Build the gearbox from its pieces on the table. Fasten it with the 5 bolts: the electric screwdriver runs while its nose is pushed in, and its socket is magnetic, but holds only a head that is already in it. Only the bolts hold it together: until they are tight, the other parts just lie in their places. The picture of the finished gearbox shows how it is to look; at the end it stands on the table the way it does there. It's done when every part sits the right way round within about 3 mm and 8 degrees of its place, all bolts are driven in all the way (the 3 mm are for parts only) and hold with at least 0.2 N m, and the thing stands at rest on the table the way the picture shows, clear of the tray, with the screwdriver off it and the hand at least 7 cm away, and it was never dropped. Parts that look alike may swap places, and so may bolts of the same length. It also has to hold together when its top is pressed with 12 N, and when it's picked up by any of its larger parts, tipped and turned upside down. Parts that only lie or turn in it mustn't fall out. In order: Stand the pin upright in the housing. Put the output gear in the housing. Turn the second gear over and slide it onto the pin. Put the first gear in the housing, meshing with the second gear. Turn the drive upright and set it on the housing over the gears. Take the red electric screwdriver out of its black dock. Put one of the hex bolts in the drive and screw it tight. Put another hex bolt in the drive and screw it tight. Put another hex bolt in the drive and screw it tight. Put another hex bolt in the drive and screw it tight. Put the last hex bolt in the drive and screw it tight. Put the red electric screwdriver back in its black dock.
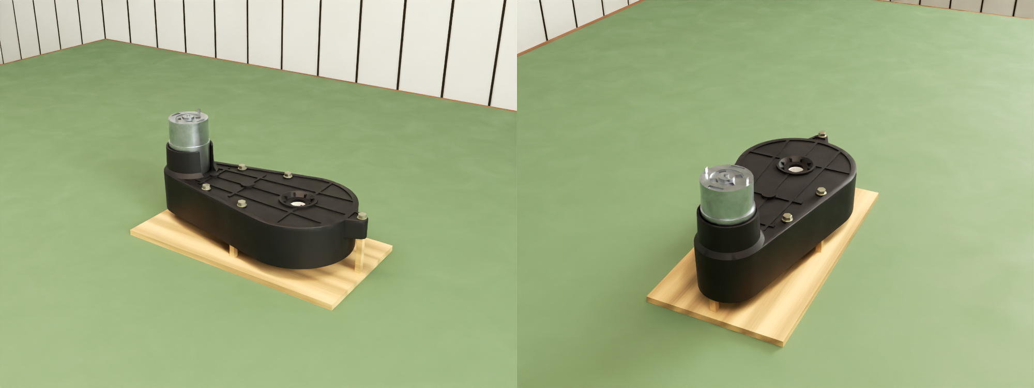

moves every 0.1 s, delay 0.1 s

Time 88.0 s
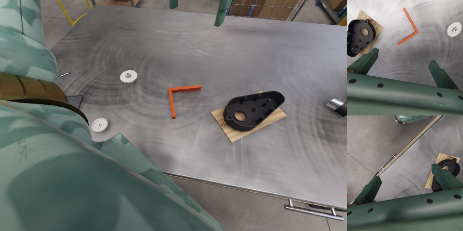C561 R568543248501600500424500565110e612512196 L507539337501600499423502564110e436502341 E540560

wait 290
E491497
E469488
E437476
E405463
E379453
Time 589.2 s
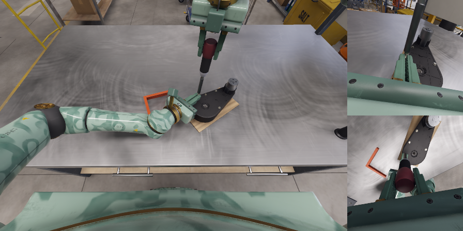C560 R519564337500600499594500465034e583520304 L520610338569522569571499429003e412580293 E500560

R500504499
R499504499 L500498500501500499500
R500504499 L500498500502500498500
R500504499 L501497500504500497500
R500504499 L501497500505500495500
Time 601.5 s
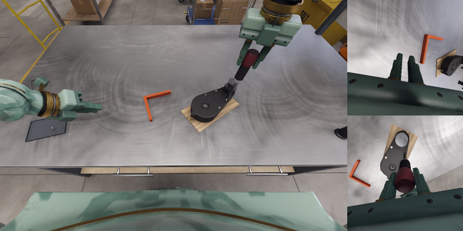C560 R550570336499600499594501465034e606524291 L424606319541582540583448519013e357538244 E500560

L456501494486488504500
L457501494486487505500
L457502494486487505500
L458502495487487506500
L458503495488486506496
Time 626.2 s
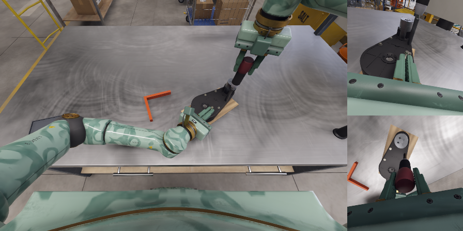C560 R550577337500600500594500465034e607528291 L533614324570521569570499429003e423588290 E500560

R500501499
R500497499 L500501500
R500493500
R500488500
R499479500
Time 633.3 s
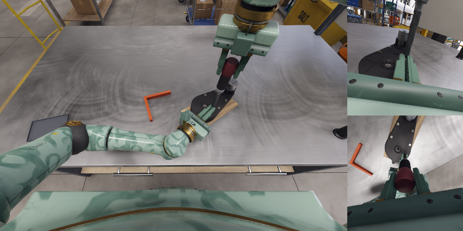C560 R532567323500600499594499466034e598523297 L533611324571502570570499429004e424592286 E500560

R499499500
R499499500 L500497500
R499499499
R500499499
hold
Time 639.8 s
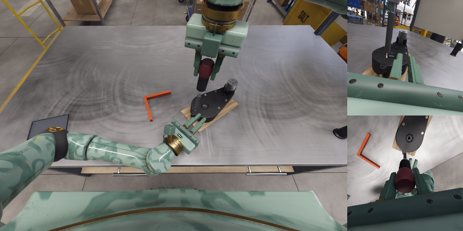C560 R515567321500600499594500465034e585523304 L521607312571502571571499429013e411593281 E500560

R498507498
R500504499
hold
hold
hold
hold
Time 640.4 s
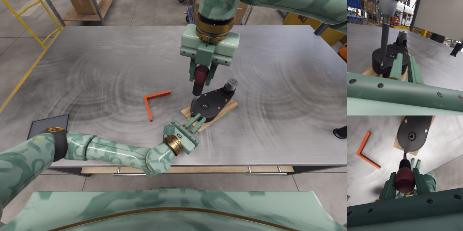C560 R513571320499600499594501465034e584526305 L521607312571502571571499429013e411593281 E500560

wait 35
R500499499
R500500499
R500501499
R499501499500500499500
R499502499
R499502500
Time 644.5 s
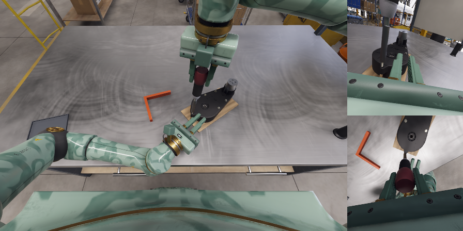C560 R513572320500600499594500465034e584526305 L521607312571502571571499429013e411593281 E500560

R500501499
R500501499
R500502499
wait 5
R501501499
R502501499
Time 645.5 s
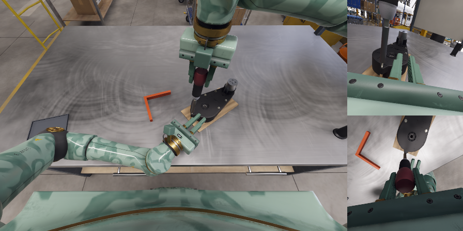C560 R513572320500600500594500465034e583527305 L521607312571502571571499429013e411593281 E500560

R503501499499500500500
hold
hold
R499499499
hold
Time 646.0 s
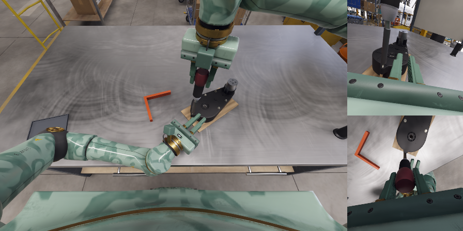C560 R513573320499600499594501465034e584527305 L521607312571502571571499429013e411593281 E500560

hold
hold
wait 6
R500499499
R500502499
R500504499
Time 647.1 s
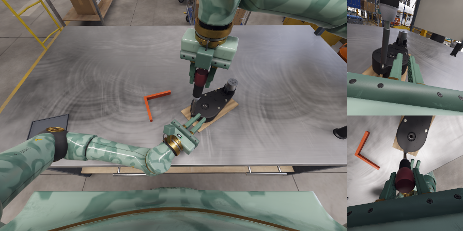C560 R513573320499600499594500465034e584527305 L521607312571502571571499429013e411593281 E500560

R500504499
R500503499
hold
hold
hold
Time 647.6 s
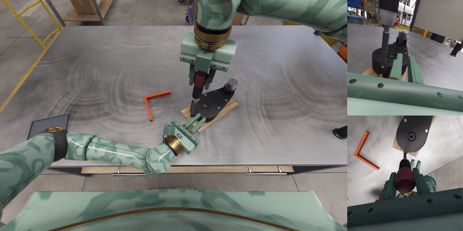C560 R513575320499600499594500465034e584528305 L521607312571502571571499429013e411593281 E500560

R500502499
L501500500500500500494
R500504499 L503501502498500502500
L505502505496500504500
L508503507495500505500
R500504500 L510505508494500506500
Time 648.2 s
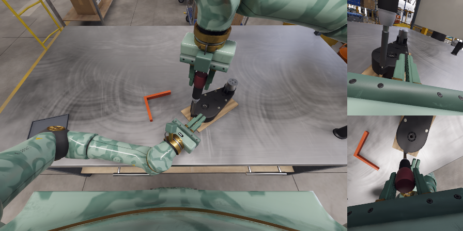C560 R513575320499600499594500465034e584528305 L523608313571506570571499429004e412592282 E500560

L511506509494500506500
L512507510495500505500
L511508511496500504500
R500504499 L509507510
L506506507499500501500
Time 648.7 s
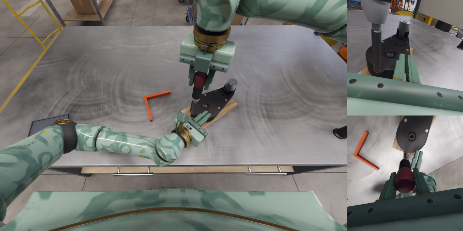C560 R513575320500600499594500465034e584528305 L529612318570519569571499429004e419590287 E500560

L504504504
L502502502
R500504499
hold
hold
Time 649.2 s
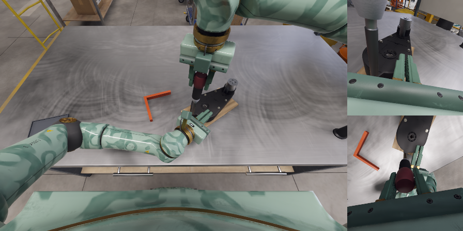C560 R513576320500600499594500465034e584529305 L531614321569520569571499429004e421590287 E500560

R501504499
hold
R500504500
hold
R500504499
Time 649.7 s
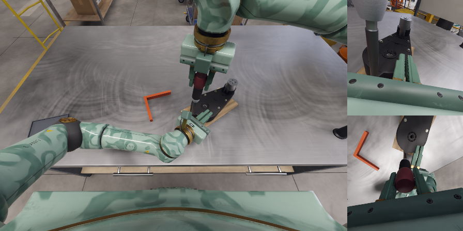C560 R513576320499600499594500465034e584529305 L531614321569520569571499429004e421590287 E500560

hold
R500505499
hold
hold
hold
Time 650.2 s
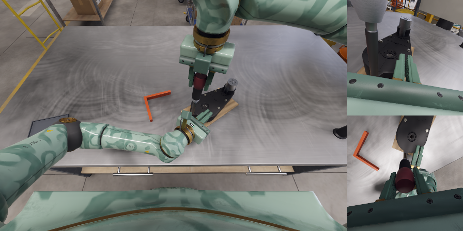C560 R513576320500600500594500465034e584529305 L531614321569520569571499429004e421590287 E500560

hold
hold
hold
hold
R501504499
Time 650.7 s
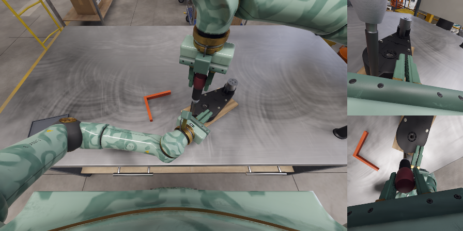C560 R513576320500600500594500465034e584529305 L531614321569520569571499429004e421590287 E500560

hold
R500505499
hold
hold
hold
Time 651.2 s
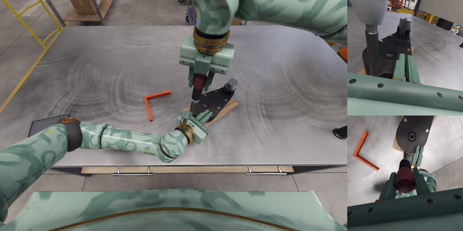C560 R513577320500600500594500465034e584529305 L531614321569520569571499429004e421590287 E500560

hold
hold
hold
hold
R501505500
hold
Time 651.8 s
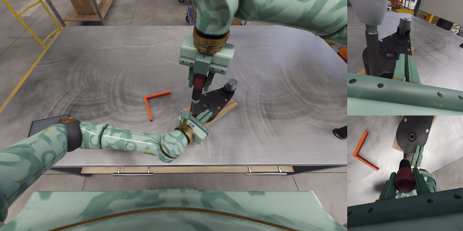C560 R513577320500600500594500466034e584529305 L531614321569520569571499429004e421590287 E500560

hold
R500505499
hold
hold
hold
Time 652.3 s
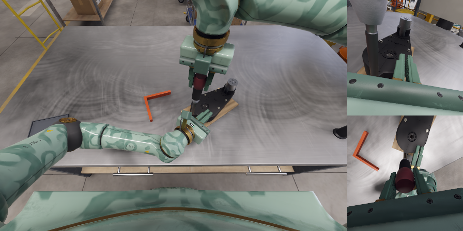C560 R513577320500600500594500466034e584529305 L531614321569520569571499429004e421590287 E500560

hold
hold
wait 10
L500501500
L500503500
R501504499 L500505500
